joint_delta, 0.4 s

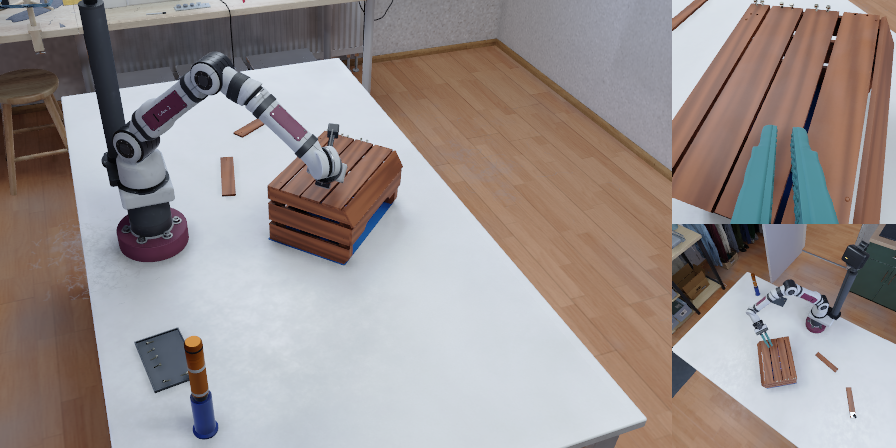R joints 44 40 86 19 96 34, 411 -146 202, 32 71 -63, 83 -53 -17, 11. Camera -82 -1475 1144, 28 74 -61, 94 -35 2

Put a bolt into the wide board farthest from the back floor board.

R604438581409478496500
